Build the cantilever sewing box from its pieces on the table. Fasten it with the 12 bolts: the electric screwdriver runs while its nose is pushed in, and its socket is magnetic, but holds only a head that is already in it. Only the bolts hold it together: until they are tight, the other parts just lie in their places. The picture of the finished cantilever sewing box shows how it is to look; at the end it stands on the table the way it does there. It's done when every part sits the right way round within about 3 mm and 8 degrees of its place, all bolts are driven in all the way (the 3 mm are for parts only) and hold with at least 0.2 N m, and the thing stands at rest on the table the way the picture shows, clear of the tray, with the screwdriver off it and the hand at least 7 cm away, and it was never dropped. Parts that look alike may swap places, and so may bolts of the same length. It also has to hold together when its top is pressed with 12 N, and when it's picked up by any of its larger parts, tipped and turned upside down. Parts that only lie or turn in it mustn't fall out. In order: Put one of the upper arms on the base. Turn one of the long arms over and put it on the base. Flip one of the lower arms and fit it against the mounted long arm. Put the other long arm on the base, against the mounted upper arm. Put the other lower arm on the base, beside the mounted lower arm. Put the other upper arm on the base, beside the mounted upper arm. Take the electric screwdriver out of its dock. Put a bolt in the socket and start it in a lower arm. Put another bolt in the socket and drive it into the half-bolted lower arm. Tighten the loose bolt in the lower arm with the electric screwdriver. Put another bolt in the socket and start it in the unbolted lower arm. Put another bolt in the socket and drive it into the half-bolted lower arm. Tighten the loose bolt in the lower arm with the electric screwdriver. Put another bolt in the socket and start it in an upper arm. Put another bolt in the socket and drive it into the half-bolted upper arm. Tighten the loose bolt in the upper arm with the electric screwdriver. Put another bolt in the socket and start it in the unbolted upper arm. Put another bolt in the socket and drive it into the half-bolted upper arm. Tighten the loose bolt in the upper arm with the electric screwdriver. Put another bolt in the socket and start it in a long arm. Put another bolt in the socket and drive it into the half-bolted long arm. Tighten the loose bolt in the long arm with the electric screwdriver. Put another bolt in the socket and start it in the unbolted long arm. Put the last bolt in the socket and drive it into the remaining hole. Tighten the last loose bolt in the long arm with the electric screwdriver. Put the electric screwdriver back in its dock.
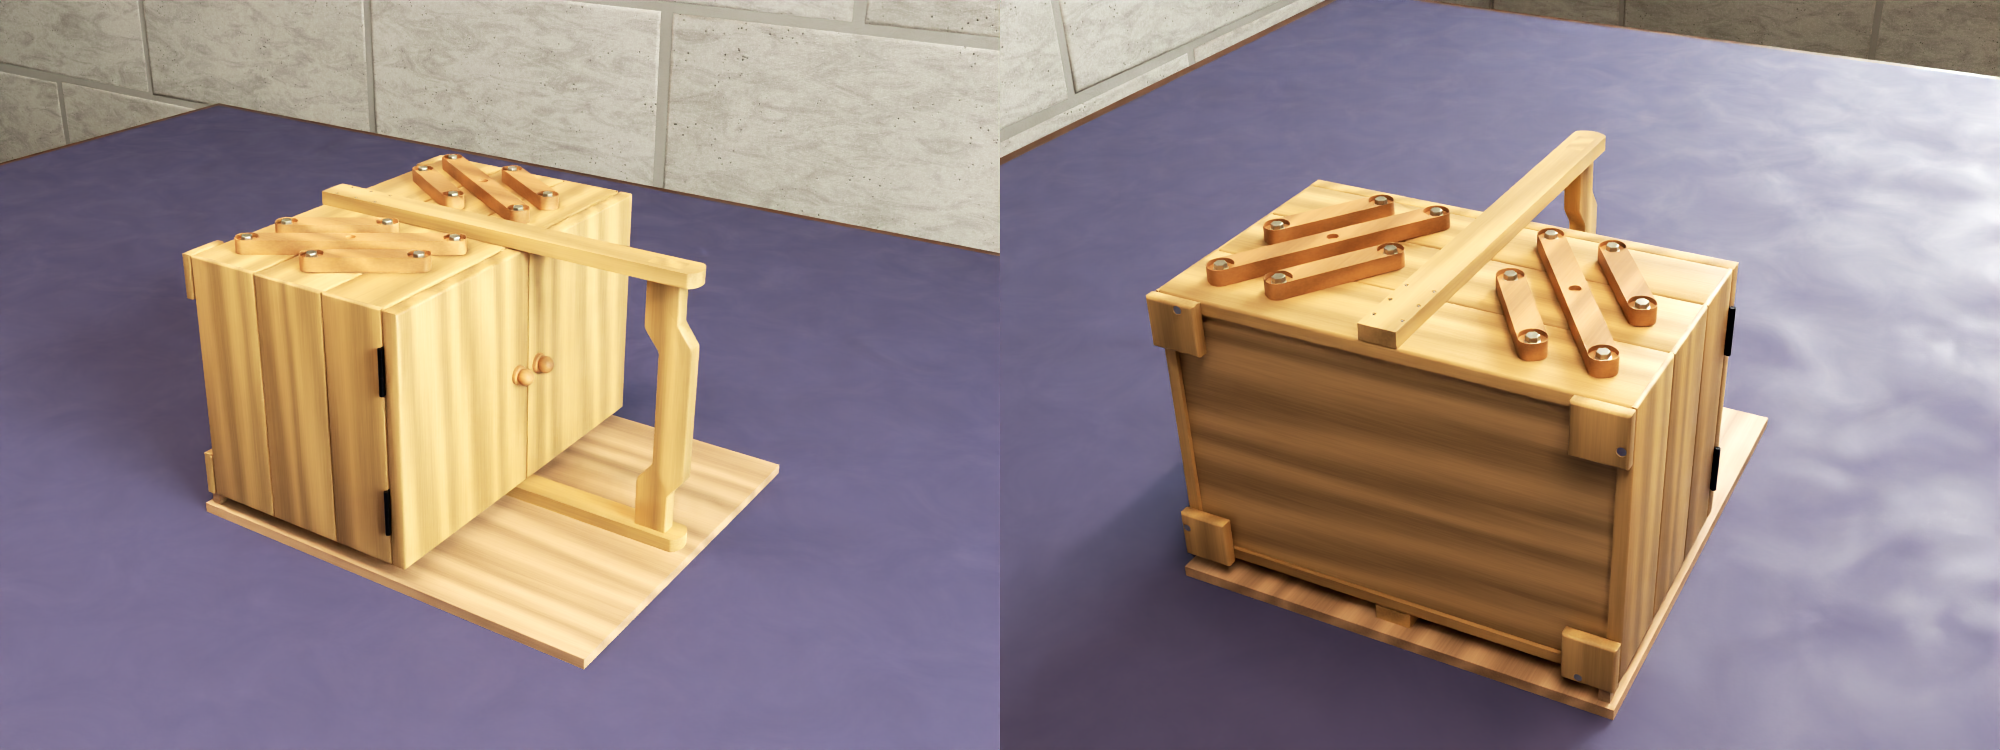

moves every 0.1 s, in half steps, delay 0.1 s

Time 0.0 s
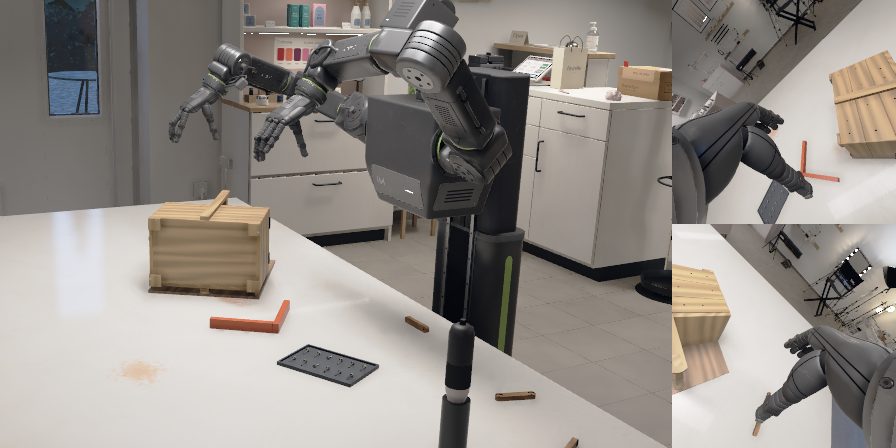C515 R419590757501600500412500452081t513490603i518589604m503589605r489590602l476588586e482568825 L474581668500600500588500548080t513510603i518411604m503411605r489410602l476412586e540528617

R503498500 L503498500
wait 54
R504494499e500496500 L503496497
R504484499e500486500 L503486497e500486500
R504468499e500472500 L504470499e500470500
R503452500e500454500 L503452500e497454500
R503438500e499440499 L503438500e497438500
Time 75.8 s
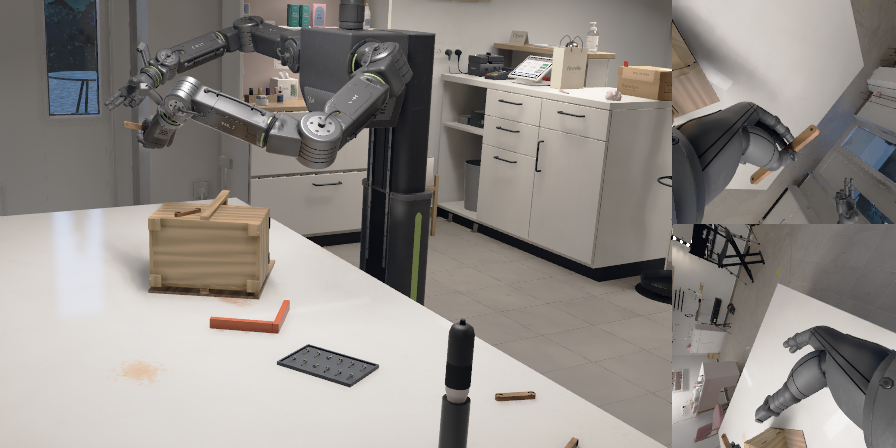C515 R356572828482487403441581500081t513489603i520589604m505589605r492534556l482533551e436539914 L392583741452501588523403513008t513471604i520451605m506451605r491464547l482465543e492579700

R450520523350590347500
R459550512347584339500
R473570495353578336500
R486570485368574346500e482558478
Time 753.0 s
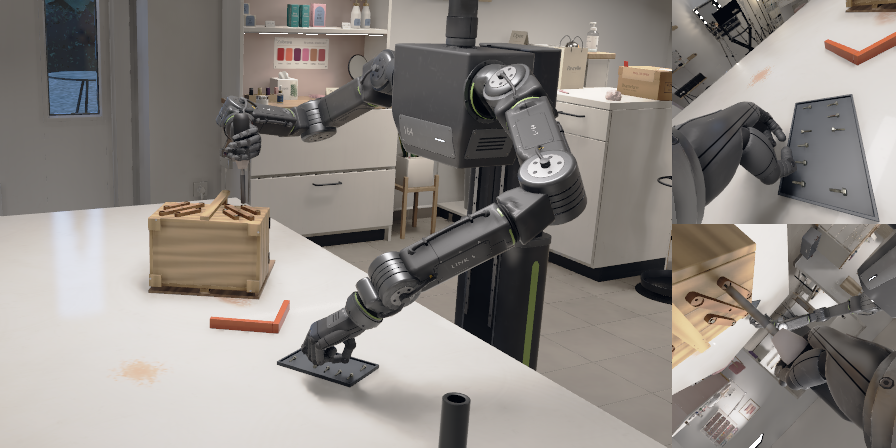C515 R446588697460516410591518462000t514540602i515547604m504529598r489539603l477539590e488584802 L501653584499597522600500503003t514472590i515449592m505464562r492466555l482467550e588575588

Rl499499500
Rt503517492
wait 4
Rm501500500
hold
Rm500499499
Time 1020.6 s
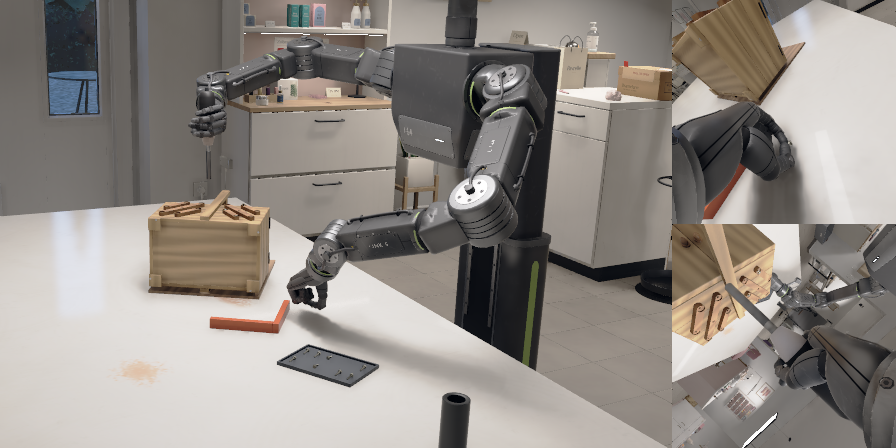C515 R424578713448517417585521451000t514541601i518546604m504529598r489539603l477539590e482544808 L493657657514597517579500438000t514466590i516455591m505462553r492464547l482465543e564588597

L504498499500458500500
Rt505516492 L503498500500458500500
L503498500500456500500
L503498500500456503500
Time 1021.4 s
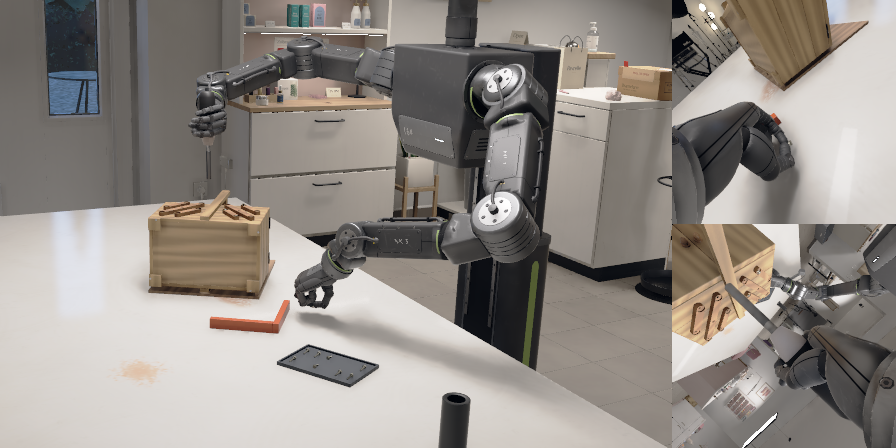C515 R424578713448517417585521451000t514541601i518546604m504529599r489539603l477539590e482544808 L493657658504598522598500482000t514466590i516455591m505462553r492464547l482465543e575597601

L501498499500458500500t501496498
L501498499499464501500
L504498499499472501500
L504498499499480501500
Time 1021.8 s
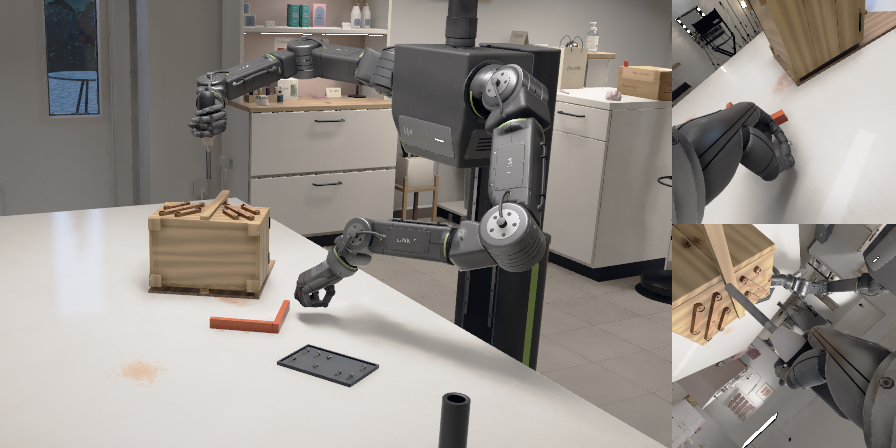C515 R424578713448517417585521451000t514541601i518546604m504529599r489539603l477539590e482544808 L493656657499598522600500503000t515466590i516455591m505462553r492464547l482465543e578602605

hold
L503500500500494500500
hold
hold
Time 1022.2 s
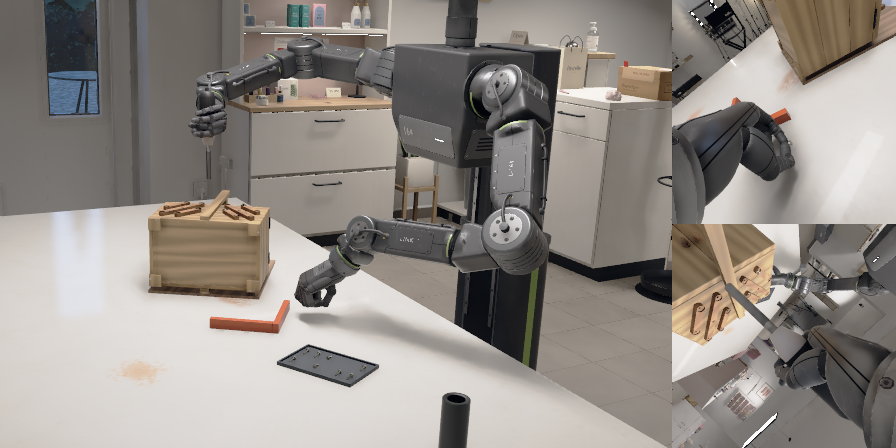C515 R424578713447517417585521451000t514541601i518546604m504529599r489539603l477539590e482544808 L493657657498598522600500509000t515466590i516455591m505462553r492464547l482465543e579603606

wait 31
Rl500499500
hold
hold
Rl500498499
hold
hold
hold
hold
Rl500499500
hold
hold
hold
hold
hold
hold
hold
hold
hold
hold
hold
hold
hold
Lt501491495i502509494
Re500514500 Lt502485490i503514489m500500501
Lt503484490i504515488e496496496
Re503526503 Lt503484489i504516487m501500500
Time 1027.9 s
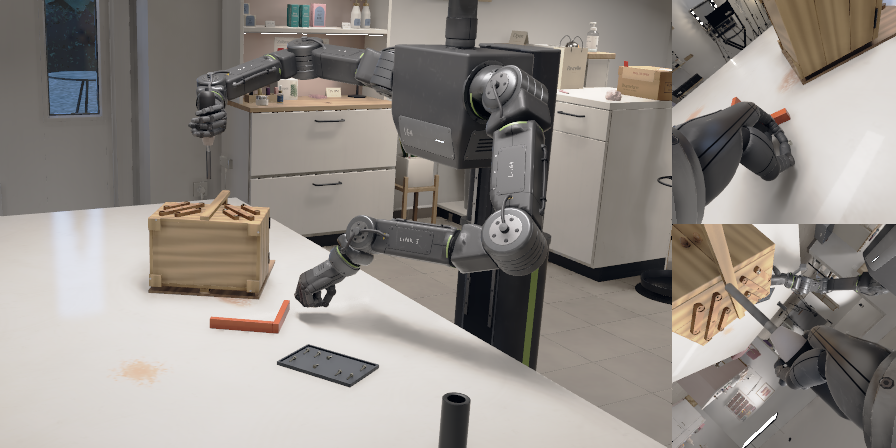C515 R424579713448518417585521451000t514541601i518546604m504529599r489539603l477539591e482546808 L493657657498598522600500509000t515465590i516455591m505462554r492464547l482465543e579604606

Lm500500499e496488498
Re503534503
Le500490503
Re503534503
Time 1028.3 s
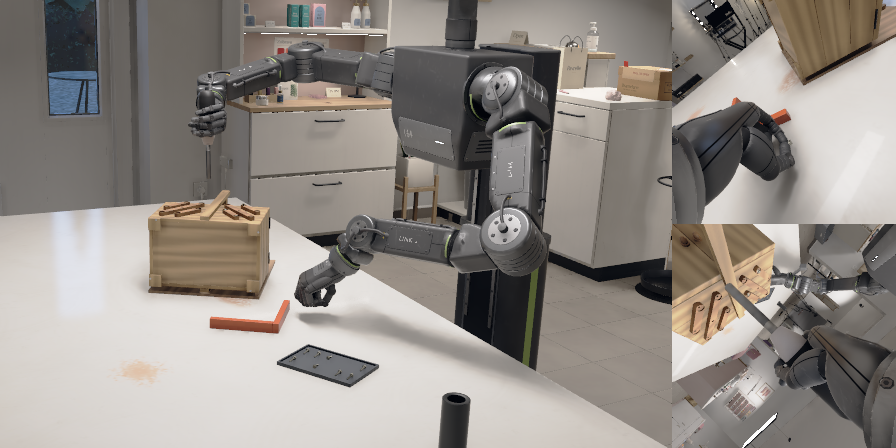C515 R425579713448518417585521451000t514541601i518546604m504529599r489539603l477539591e482549808 L493657657498598522600500509000t515465590i516455591m505462553r492464547l482465543e578604605

R503494497 Le500490503
R506500495500502497500e501530499 L503496494
R506496486497504497500 L502490487e502482496
R509502472495508491500e496524496 L502486479
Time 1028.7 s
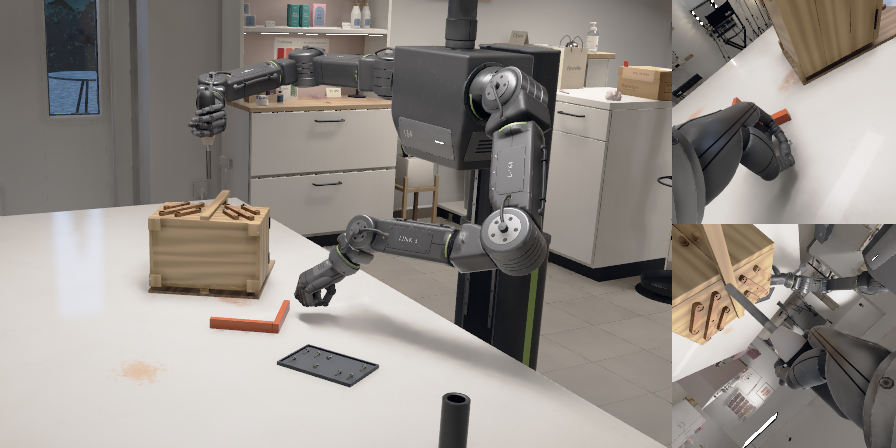C515 R425579712447518417584520450000t514541601i518546604m504529599r489539603l477539591e482552809 L493656657498598522600500509000t515465590i516455591m505462553r492464547l482465543e579603605

R512500458492512488500 L502476468e506470483
R517508440489516483500e486524485 L501470458
R520506426485522478500 L499460446e511454471
R525510410482526475500e475534471 L500458439
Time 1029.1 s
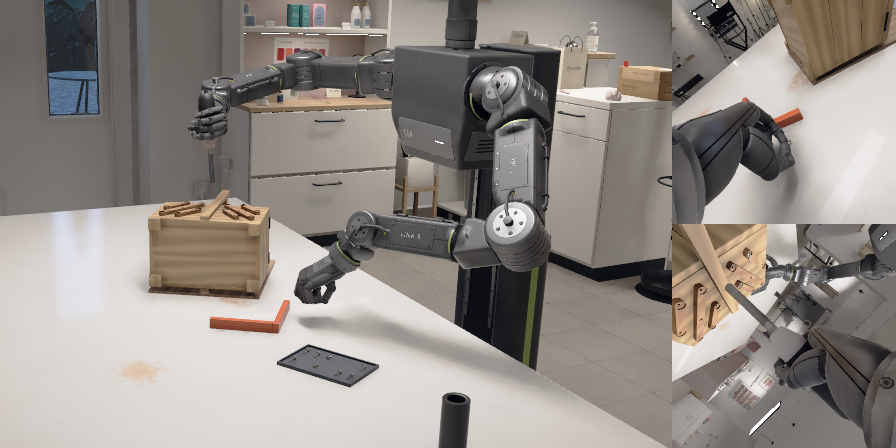C515 R426580704442517421581509443000t514541601i518546604m504529599r489539603l477539591e480554806 L493652651498598522600500509000t515465590i516455591m505462553r492464547l482465543e580599601

R527508400481528471500 L500450431e515444464
R531512396480528470500 L502452429
R534510399478530468500 L499448429
R539514402478530468500 L500452434
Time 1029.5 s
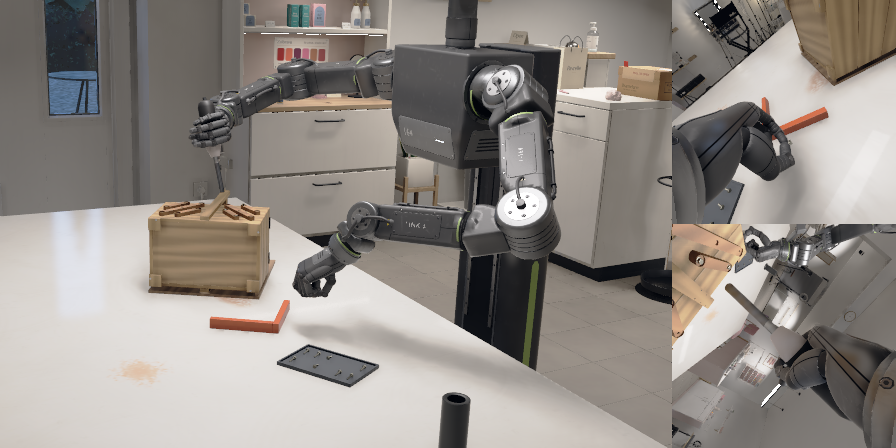C515 R430581688433519428571489430000t514541601i518546604m504529599r489539603l477539591e475560800 L493644639498598522600500509000t515465590i516455591m505462553r492464547l482465543e583590595

R544514406478530468500 L500454439
R551512411478530468500 L501460449
R556510417478530468500 L501468458
R560510421478532468500e531640416 L501476469
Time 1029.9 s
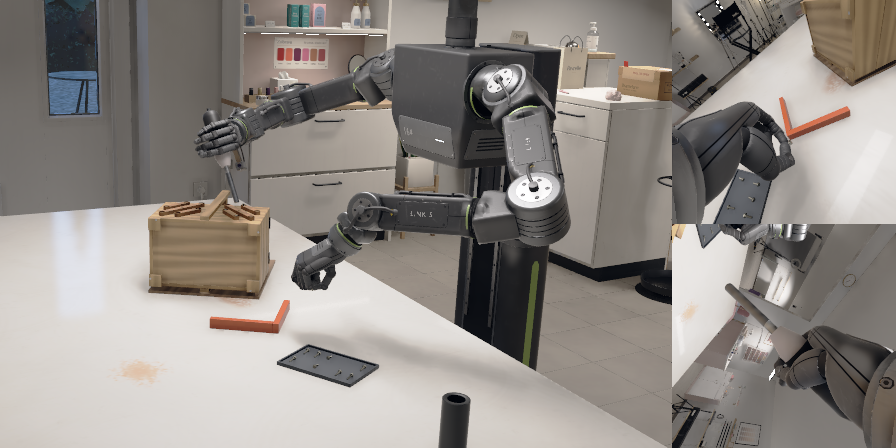C515 R436584672426524438555469423000t514541601i518546604m504529599r489539603l477539591e475579790 L492637630498598522600500509000t515465590i516455591m505462553r492464547l482465543e585584591

R561510425478532468500 L501484480
R566508427478532468500 Lt503484490
R570510431477532470500 L502496496
R572514437477532470500
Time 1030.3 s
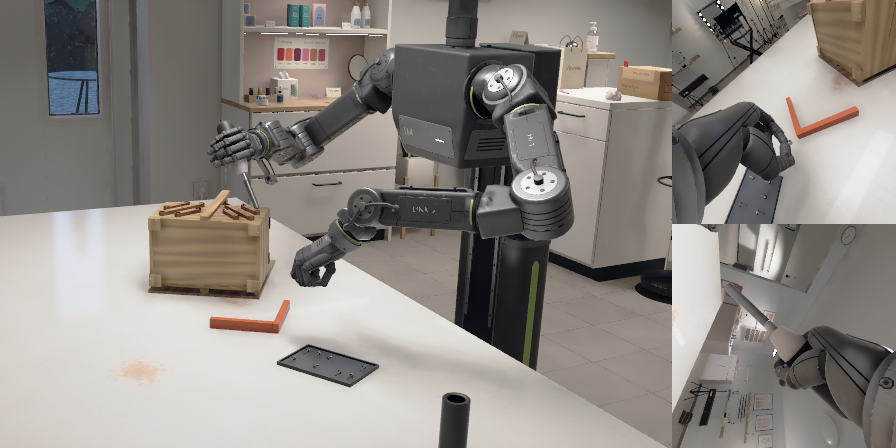C515 R446587661420530448534452420000t514541601i518546604m504529599r489539603l477539591e483601774 L492636628498598522600500509000t515465590i516455591m505462553r492464547l482465543e585582590

R571520444478532468500
R568528455478532468500
R563538468478532468500
R556552480478532468500e631560434
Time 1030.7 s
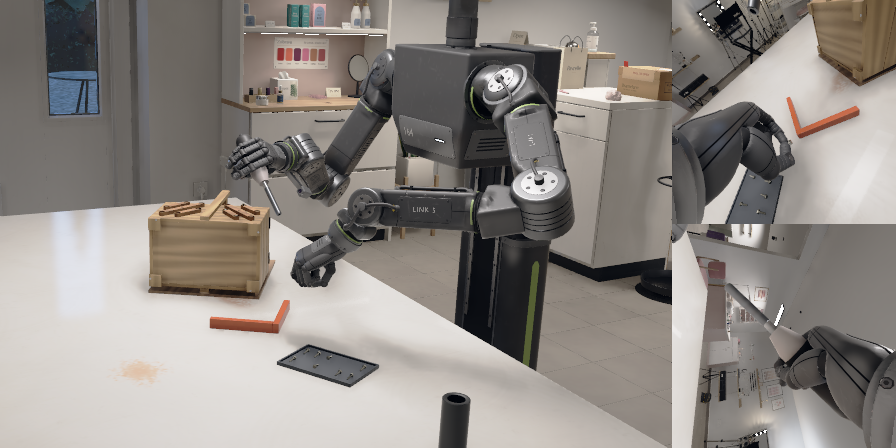C515 R457592653418539458510438422000t514541601i518546604m504529599r489539603l477539591e502618757 L492636627498598522600500509000t515465590i516455591m505462553r492464547l482465543e585582590

R547564491478532468500e616540456
R541576503477530470500e598528479
R538584514477530470500e585520494
R538590522478530471500e573514505
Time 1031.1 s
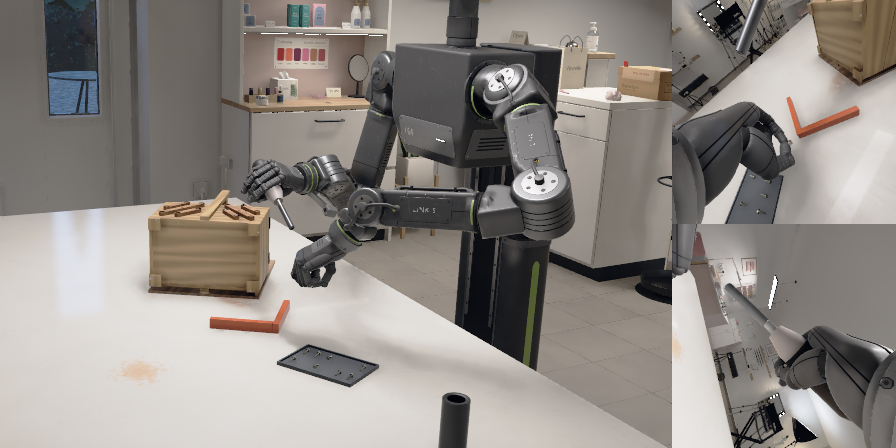C515 R463604652420549466485429431000t514541601i518546604m504529599r489539603l477539591e520623752 L492636627498598522600500509000t515465590i516455591m505462553r492464547l482465543e585582591

R540592528480530470500e556508513
R544594532478530468500e536504521
R549594537478530468500e535502522
R550594538478530468500t506516492
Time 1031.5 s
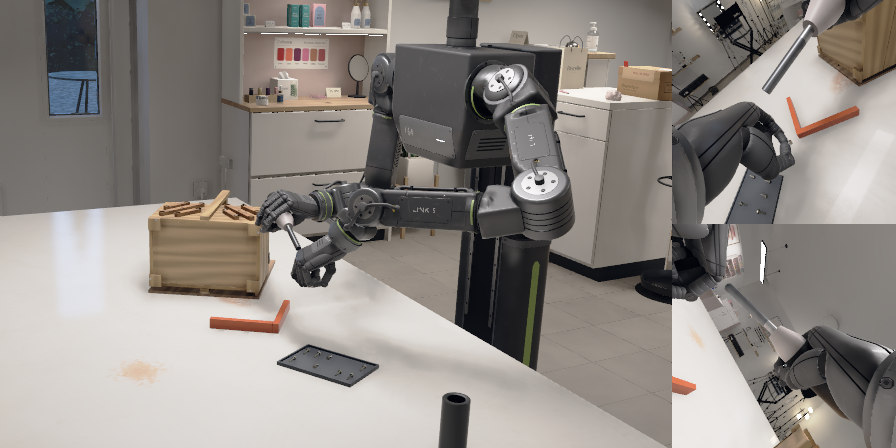C515 R470620657424559473462426445000t514541601i518546604m504529599r489539603l477539591e528625755 L492636627498598522600500509000t515465590i516455591m505462553r492464547l482465543e585582590

R551590537478530471500
R552582528480528473500
R548572521484524477500
R539558510486518480500
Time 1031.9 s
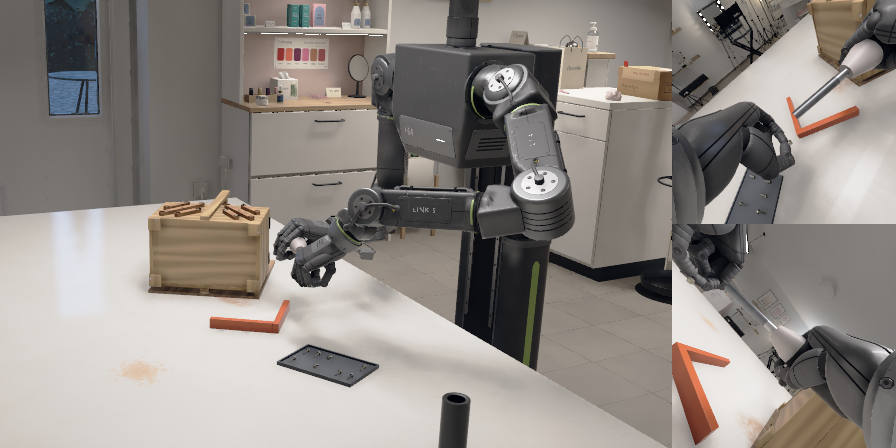C515 R478635662430567477443427461000t514541601i518546604m504529599r489539603l477539591e538625756 L492636627498598522600500509000t515465590i516455591m505462553r492464547l482465543e585582590

R530544502491514484500
R521528494495510489500
R514516489497506491500
R509506486
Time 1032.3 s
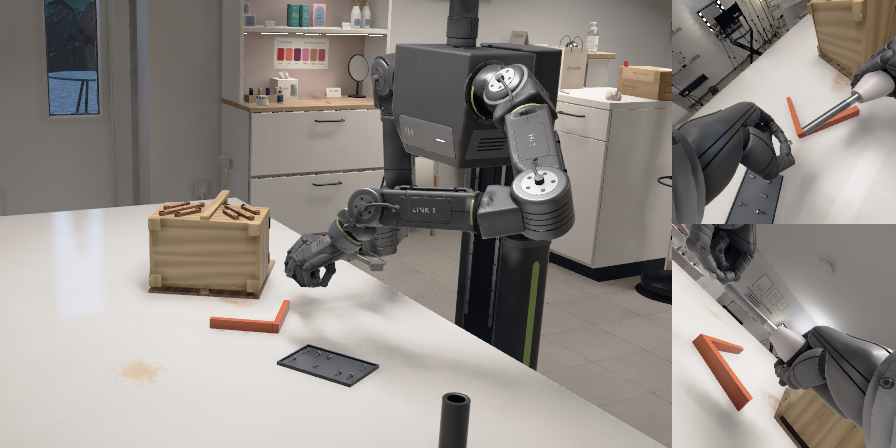C515 R482641662433571478436430468000t514541601i518546604m504529599r489539603l477539591e542624753 L492636627498598522600500509000t515465590i516455591m505462553r492464547l482465543e585582591

R505502490
hold
hold
R501498501
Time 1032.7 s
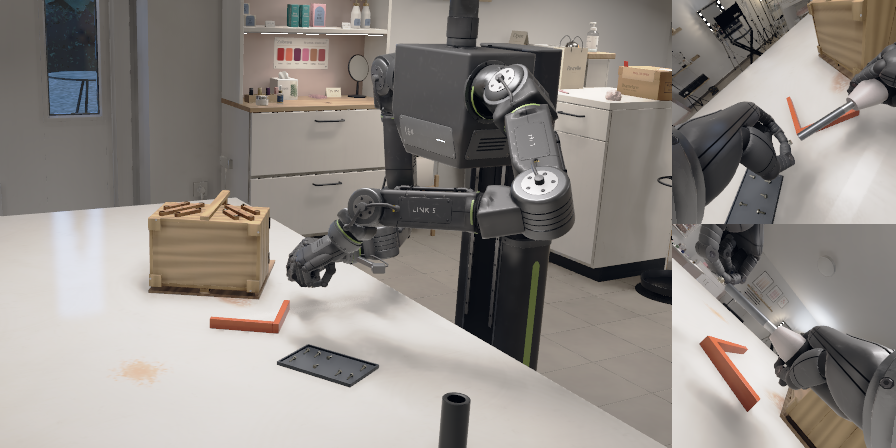C515 R483642660434572479435431469000t514541601i518546604m504529599r489539603l477539591e542624752 L492636627498598522600500509000t515465590i516455591m505462553r492464547l482465543e585582591

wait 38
Lt502485490
hold
Li504517487
hold
hold
hold
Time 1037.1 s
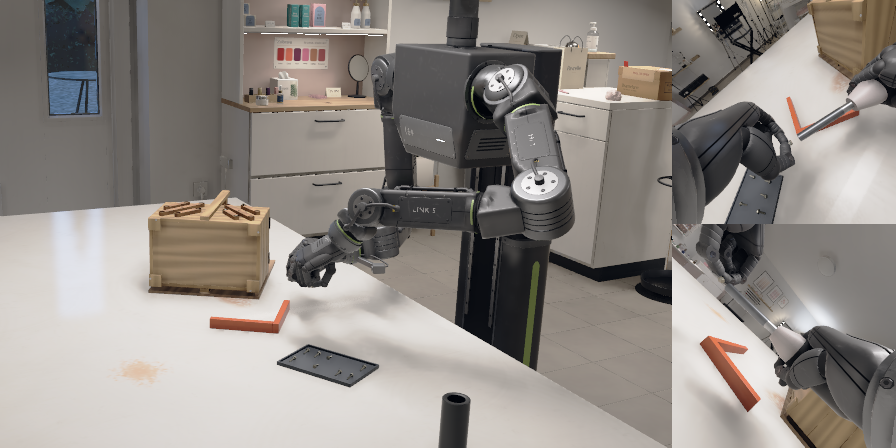C515 R483642660434572479435431469000t514541601i518546604m504529599r489539603l477539591e542624751 L492636627498598522600500509000t515465590i516455591m505462553r492464547l482465543e585582591

Lt502484489
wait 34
R501496499
R500496492
R500496489
R502496490
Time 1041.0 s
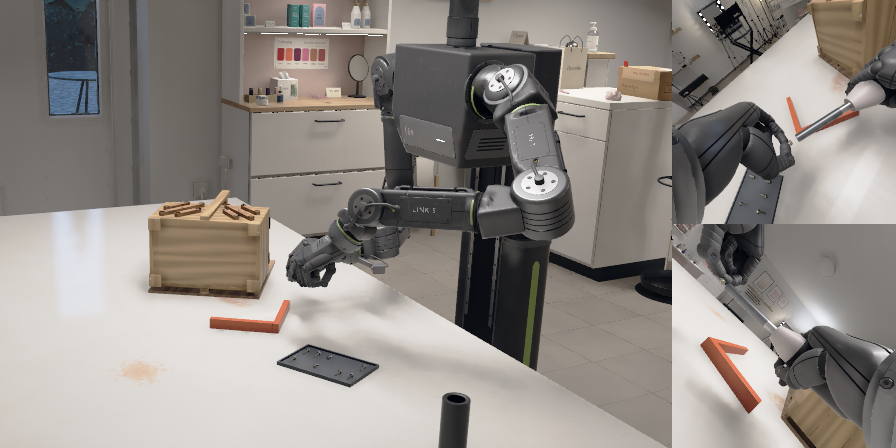C515 R483642659434572479435431469000t514541601i518546604m504529599r489539603l477539591e542624750 L492636627498598522600500509000t515465590i516455591m505462553r492464547l482465543e585582591

R503496492
R503496492
R502496493
R502498493 Lt502484490
